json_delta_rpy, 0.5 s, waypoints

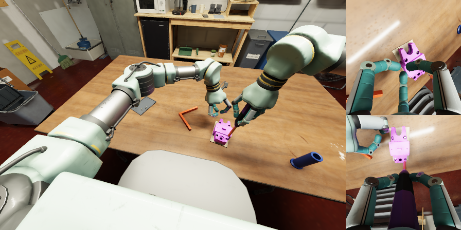R 416 -181 211, -5 5 -100, -70 -71 0, 25, tips 0 -19 145, 19 12 145, -17 10 145. L 531 -135 95, -12 -41 -90, -8 -90 42, 14, tips 0 15 133, 13 -8 133, -13 -7 133. Base. Camera 102 14 560, 61 14 -78, 22 -98 0

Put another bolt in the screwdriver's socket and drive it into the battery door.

{"right": {"position": {"x": 0.0, "y": 0.0, "z": -2.0}, "grip": 0.07, "thumb": {"thumb_x": 2.0, "thumb_y": 21.4, "thumb_z": -11.7}, "index": {"index_x": -34.0, "index_y": -19.0, "index_z": -26.0}, "middle": {"middle_x": 30.2, "middle_y": -11.0, "middle_z": -20.0}}, "left": {"position": {"x": 1.3, "y": -5.9, "z": -4.0}, "rotation": {"roll": 0.2, "pitch": -0.3, "yaw": 0.5}, "grip": 0.09, "thumb": {"thumb_x": 0.0, "thumb_y": 0.1, "thumb_z": 0.0}, "index": {"index_x": -0.2, "index_y": 0.6, "index_z": 0.0}, "middle": {"middle_x": 0.0, "middle_y": -0.1, "middle_z": -0.1}}, "base": {"forward": 0.0, "left": 0.4, "turn_left": 0.0}}
